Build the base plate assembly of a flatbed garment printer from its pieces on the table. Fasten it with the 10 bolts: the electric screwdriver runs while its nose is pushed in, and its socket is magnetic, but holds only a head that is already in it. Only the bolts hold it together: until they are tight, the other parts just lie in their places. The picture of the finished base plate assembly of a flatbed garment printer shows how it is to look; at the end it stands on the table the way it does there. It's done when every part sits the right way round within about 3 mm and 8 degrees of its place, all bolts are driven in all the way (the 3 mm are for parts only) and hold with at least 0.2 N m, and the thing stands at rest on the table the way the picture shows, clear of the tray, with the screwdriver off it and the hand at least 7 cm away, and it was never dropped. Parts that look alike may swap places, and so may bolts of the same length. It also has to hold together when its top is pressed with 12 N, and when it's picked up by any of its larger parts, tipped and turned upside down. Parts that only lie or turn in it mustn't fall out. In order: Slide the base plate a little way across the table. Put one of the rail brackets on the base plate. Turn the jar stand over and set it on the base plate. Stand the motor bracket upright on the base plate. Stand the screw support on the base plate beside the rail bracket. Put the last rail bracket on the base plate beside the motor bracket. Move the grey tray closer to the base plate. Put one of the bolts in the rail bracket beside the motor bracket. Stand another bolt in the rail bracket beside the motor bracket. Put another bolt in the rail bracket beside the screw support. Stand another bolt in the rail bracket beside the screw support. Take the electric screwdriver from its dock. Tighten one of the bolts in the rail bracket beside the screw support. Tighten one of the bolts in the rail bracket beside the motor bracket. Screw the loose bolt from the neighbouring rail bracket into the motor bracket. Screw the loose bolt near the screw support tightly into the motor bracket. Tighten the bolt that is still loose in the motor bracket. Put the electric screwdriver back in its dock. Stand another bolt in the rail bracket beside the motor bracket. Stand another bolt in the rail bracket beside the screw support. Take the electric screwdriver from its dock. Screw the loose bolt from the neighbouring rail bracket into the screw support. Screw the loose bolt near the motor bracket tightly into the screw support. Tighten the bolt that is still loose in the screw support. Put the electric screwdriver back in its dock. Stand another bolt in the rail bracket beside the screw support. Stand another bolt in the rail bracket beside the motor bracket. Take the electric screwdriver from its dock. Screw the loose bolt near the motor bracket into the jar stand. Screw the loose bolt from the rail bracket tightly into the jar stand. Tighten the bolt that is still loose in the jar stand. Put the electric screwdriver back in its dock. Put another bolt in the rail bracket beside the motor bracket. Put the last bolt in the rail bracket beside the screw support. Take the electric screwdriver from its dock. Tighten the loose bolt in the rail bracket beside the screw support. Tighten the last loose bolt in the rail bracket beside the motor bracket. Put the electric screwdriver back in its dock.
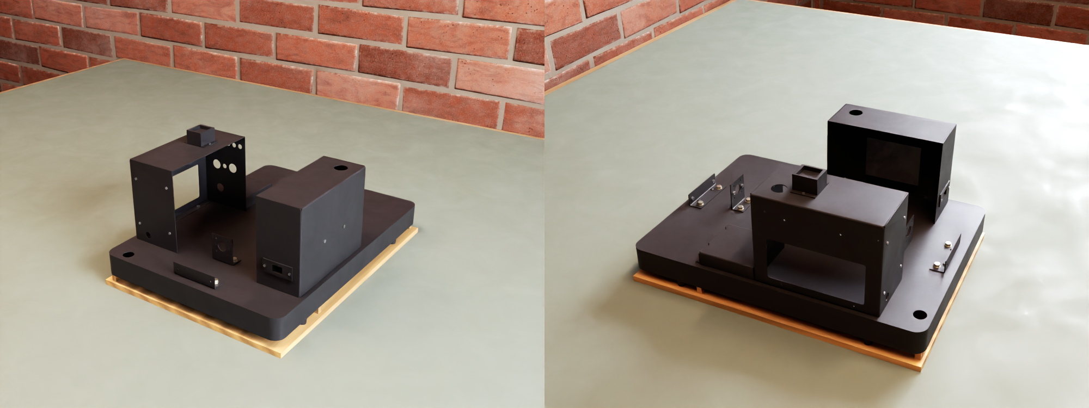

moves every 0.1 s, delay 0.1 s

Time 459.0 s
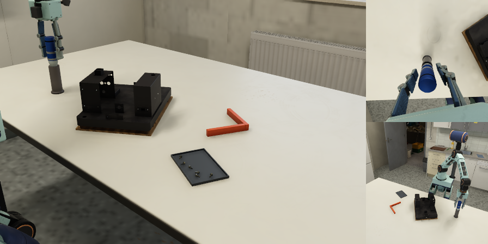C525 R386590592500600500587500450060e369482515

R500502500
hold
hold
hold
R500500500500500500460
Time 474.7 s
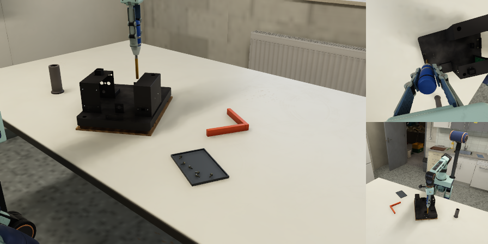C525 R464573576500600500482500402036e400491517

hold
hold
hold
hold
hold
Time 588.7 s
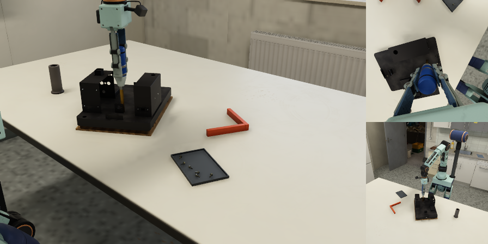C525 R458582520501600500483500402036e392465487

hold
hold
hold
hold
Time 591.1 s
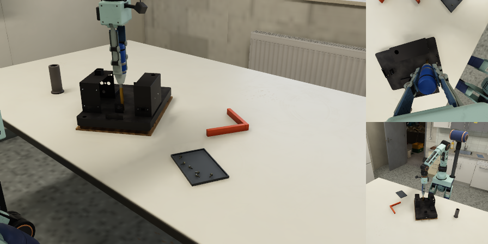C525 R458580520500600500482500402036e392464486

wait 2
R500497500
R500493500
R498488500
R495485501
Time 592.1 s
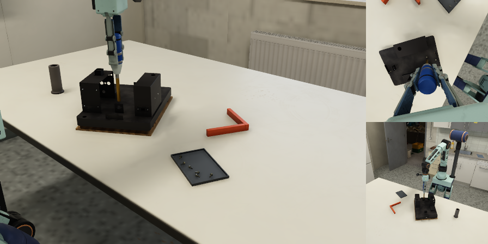C525 R455572521501600500482500402036e388462481

R497498502
hold
hold
R499499500
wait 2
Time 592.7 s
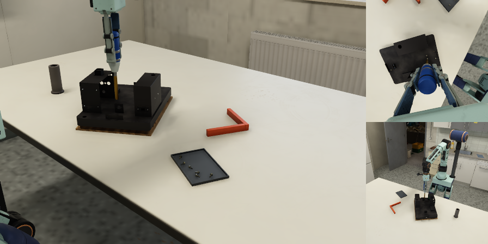C525 R454572521500600500482500402036e387462481

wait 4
R500502499
R500506499
R500511499
R500514499
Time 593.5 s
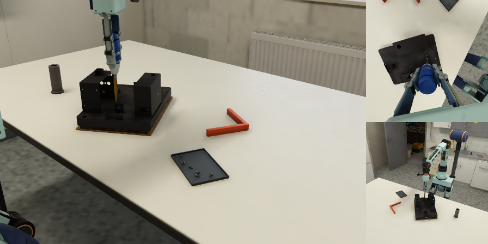C525 R454576521500600500482500402036e388462482

R500513499
R501510499
R500506499
R500503500
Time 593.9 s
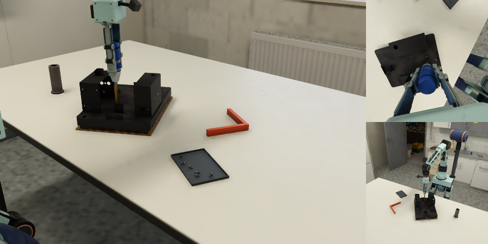C525 R454580521500600500482500402036e390463484

hold
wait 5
R499499500
hold
R499499500
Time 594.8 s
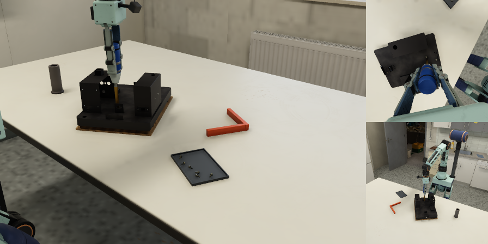C525 R454580521500600500482500402036e390463484

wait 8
R500500499
R499502499
R499503500
R500503500
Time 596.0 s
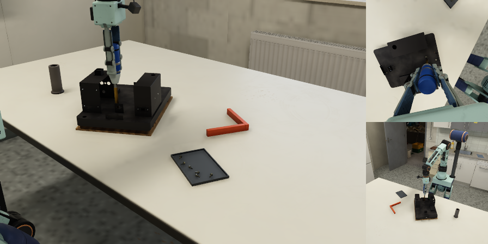C525 R454581521500600500482500402036e390463484

R500504500
R500504500
hold
R499503500
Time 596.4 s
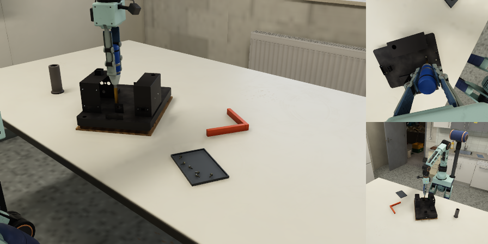C525 R454582521501600501482501402036e390463485

hold
hold
hold
hold
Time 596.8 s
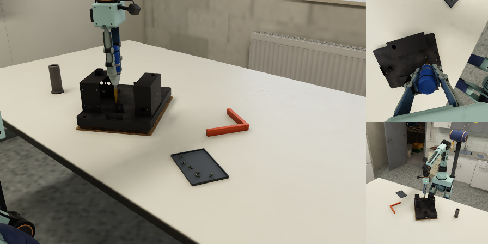C525 R454582521501600500482501402036e390464485

hold
hold
hold
hold
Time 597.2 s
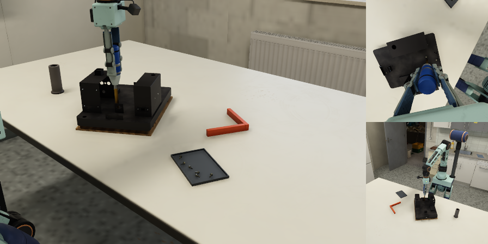C525 R454582521501600500482501402036e390464485

hold
R499503500
R499505500
R500505500
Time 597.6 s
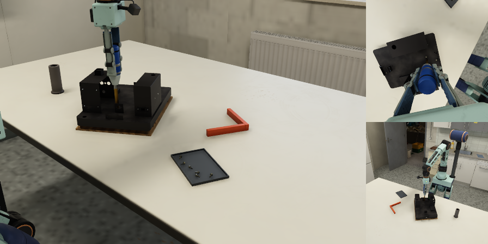C525 R454582521501600500482501402036e390464485

hold
R499504500
hold
hold
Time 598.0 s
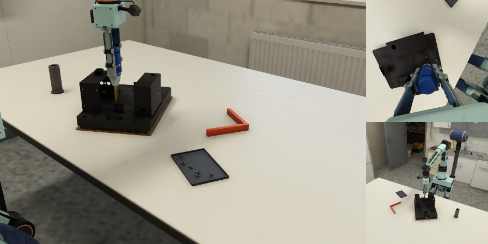C525 R454582521501600500482500402036e390464485

hold
hold
hold
R499504499
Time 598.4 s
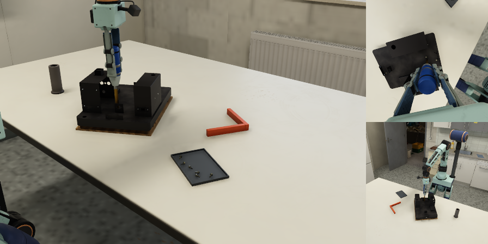C525 R454583521501600500482501402036e390464485

hold
hold
R500504500
R500504500
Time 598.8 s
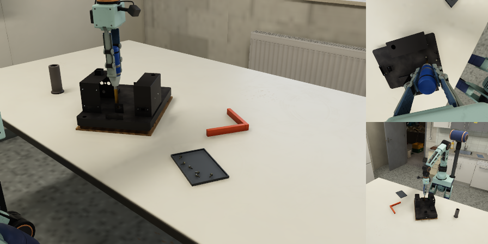C525 R454583521501600501483501401036e390464485

hold
hold
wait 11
R499503500
R499500500
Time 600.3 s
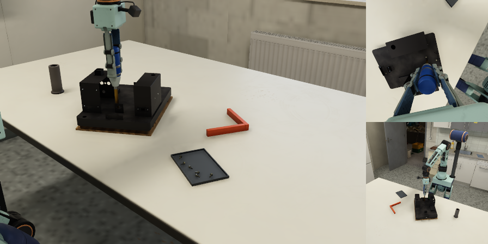C525 R454583521500600500482501402036e390464485

R499496500
R499495499
R500494500
R500493500
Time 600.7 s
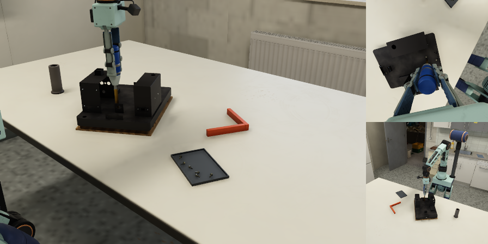C525 R454582521501600501482501402036e389463484

hold
hold
hold
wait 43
R500496500
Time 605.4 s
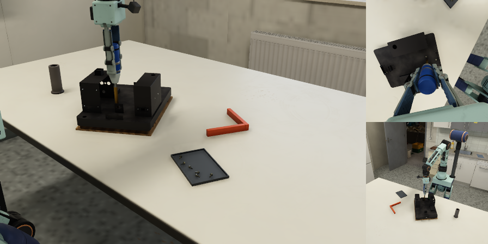C525 R454580521500600500482500402036e389463484

R500491500
R500484499
R499477499
R498469501500499500500
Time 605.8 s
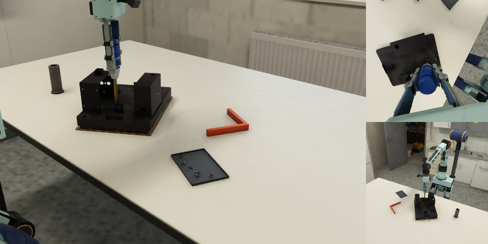C525 R454572521500600500482500402036e388462481

R497464504500498500500
R493463508500497500500
R488462513500494500500
R482468519500491500500
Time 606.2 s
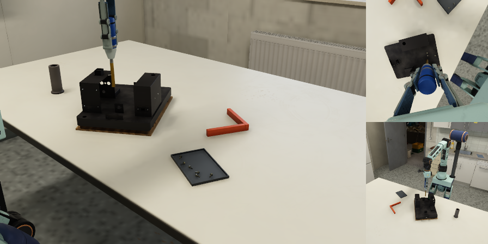C525 R451558524501600501488501401036e384459474

R477476525500488501500
R473485530499485501500
R470491533500484500500
R468496535500483500500
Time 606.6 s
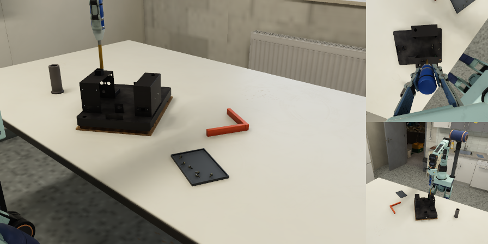C525 R439551537500600500509500400036e381459475

R467498536500482500500
R466501537501482500500
R466504535501483501500
R467506534501483501500
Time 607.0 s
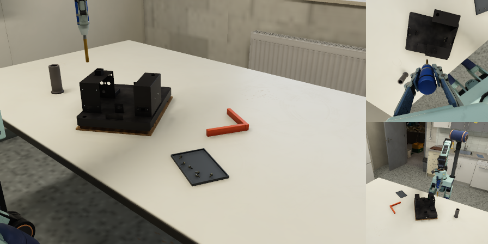C525 R424552553500600500535500406036e379460480

R468508534500483500500
R467507534500483500500e493507521
R466506534501483500500
R466505535501483500500
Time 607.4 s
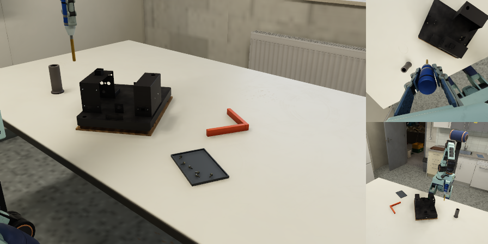C525 R410555568500600500558500419036e377463489

R467505535501483500500
R465506536500482501500
R466506534500483501500
R470505530501485500500
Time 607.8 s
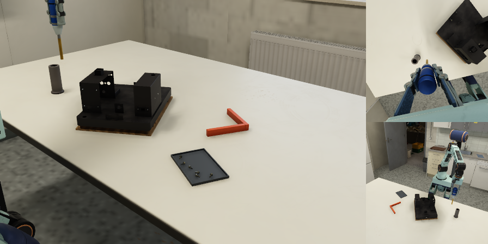C525 R393558585500600499579500439036e374469500

R476504525501488500500
R483502518501491501500
R490502511501494501500
R495500505501497500500
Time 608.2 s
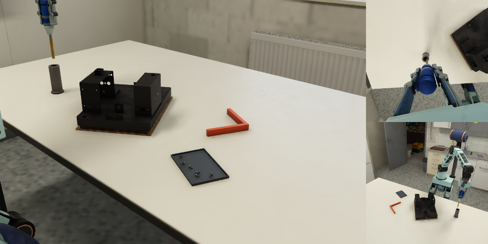C525 R386560592500600500586500449036e373473506

hold
hold
R500499500
hold
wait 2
